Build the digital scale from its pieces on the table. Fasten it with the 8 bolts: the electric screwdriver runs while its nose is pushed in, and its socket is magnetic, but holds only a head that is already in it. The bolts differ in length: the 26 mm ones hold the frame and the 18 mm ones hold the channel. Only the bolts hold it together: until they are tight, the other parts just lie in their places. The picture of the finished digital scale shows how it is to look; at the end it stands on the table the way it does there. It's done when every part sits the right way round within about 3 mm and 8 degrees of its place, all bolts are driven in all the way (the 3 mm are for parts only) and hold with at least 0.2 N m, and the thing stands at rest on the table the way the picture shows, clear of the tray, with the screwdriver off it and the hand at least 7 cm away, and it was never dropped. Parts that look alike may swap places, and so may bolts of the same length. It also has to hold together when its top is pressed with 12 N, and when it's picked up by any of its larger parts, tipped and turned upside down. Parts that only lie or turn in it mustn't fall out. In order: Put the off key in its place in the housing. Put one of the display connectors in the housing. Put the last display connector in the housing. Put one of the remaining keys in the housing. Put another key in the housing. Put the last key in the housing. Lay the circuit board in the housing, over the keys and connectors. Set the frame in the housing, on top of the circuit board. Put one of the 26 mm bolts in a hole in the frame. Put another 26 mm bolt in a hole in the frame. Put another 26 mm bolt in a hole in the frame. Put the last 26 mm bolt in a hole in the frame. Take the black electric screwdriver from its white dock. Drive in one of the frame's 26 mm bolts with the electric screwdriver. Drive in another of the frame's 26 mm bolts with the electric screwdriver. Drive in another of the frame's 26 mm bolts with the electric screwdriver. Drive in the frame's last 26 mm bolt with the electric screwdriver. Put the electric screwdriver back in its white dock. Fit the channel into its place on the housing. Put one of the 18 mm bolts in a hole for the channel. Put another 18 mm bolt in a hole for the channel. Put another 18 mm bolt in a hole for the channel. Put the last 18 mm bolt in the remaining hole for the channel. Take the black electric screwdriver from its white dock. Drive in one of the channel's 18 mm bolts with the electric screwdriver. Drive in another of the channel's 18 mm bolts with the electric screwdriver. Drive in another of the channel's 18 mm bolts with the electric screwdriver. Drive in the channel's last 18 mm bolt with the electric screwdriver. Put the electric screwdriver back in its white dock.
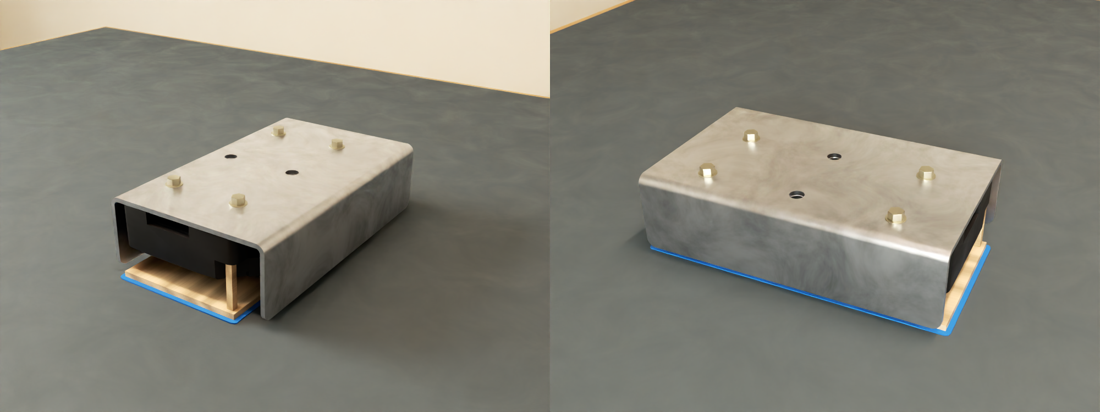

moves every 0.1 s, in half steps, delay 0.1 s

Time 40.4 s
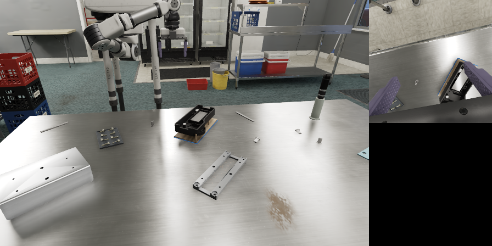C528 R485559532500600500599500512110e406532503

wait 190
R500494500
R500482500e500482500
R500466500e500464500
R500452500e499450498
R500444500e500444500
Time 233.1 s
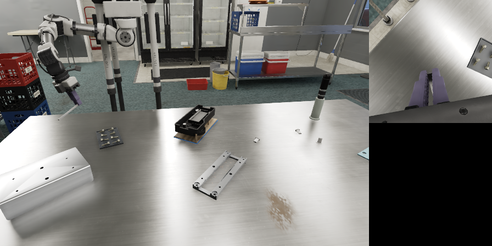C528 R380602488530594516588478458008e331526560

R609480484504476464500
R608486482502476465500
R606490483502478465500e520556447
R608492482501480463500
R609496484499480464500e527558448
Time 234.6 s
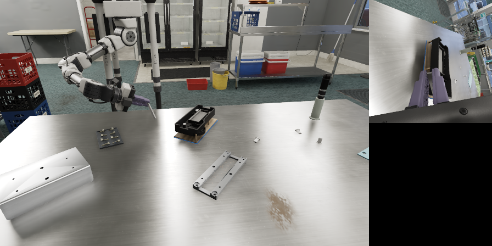C528 R465599476583536543540408500008e364575522

R597532483493496465500e584564479
R579538488494498471500
R556538491494498480500
R531536495496500488500
R514530497
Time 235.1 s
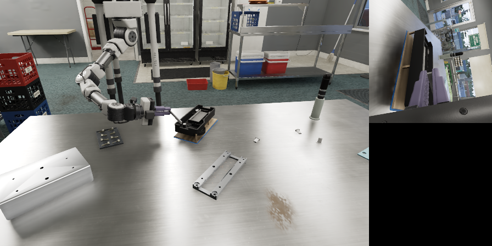C528 R485608472588516544515401507008e381588519

R504522498
R500512500
hold
R500502500
hold
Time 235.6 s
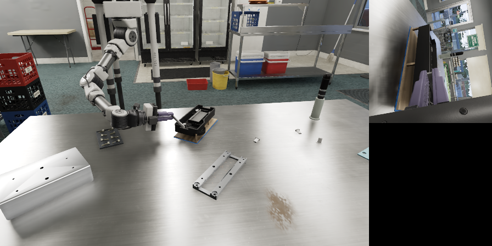C528 R486612472588516544514401507008e382590519

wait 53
R498502501
R498506501500498500500
R500510500
R502508499502500499515e503496496
R500506500502500499500
hold
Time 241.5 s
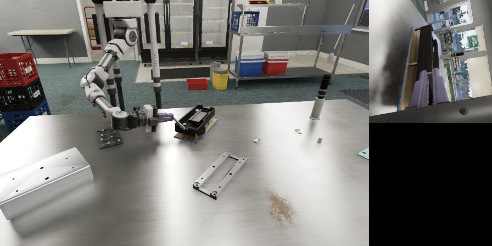C528 R486613472588515544514401507008e383589519

hold
hold
hold
hold
hold
hold
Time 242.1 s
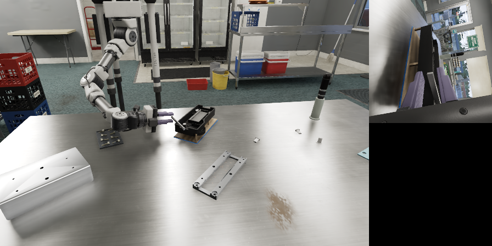C528 R486614472588515545514401507023e383589519

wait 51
R500498500493500513500
R499498498484500531500
R496496497477500543500
R496498500475500547500
R497498499474500550500e482404465
